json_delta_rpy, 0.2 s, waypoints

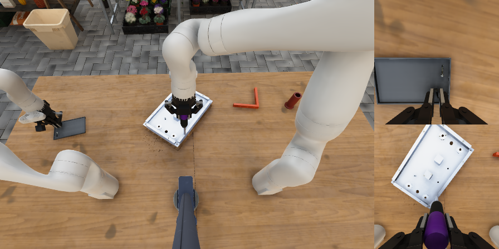R 277 1 224, 2 1 -100, 0 -100 -1, 31. L 359 622 35, 0 1 -100, -24 97 0, 9. Camera -94 -2 808, 49 -1 -87, -2 -100 0

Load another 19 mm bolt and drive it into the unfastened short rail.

{"right": {"position": {"x": 0.0, "y": 0.0, "z": -6.0}, "rotation": {"roll": 0.2, "pitch": 0.4, "yaw": 0.0}, "grip": 0.01}, "left": {"position": {"x": 8.1, "y": 1.9, "z": 1.3}, "rotation": {"roll": 0.2, "pitch": 0.0, "yaw": 0.0}, "grip": 0.11}}
